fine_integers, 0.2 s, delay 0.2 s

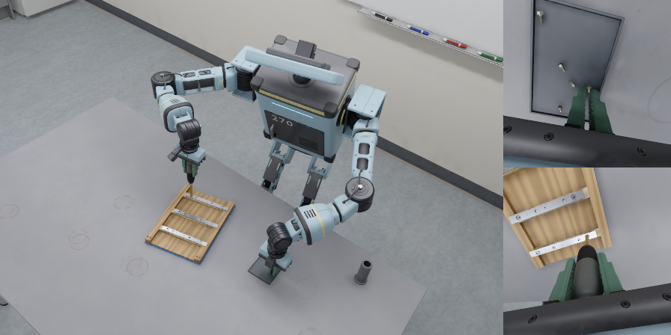R 466 -264 932, 0 0 -100, 0 -100 0, 31. L 607 179 775, 0 0 -100, 12 99 0, 7. Base. Camera 1515 462 2212, -65 -29 -70, -47 88 7
46620,-26438,93244,-31386,-44,72,3059,60710,17866,77500,1887,31357,-10,716,0,0,0

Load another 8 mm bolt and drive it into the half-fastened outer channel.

46621,-26435,93053,-31378,-47,46,0,60717,17869,77439,1885,31365,-12,858,2,-9,0
